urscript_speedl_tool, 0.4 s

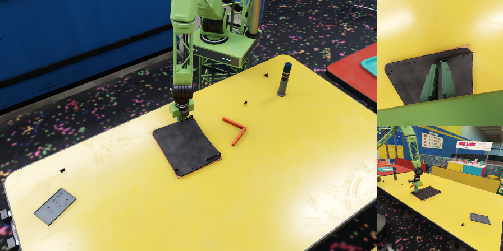R -72 1177 1114, -7 99 13, 89 0 46, 10. Base. Camera 1971, -2 73 68, 100 3 0

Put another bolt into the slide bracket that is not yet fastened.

speedl(in_tool([-0.010, -0.093, -0.070, 0.16, -0.05, -0.59]), a=5)
rq_move(226)
set_base([0.000, 0.000, 0.000])
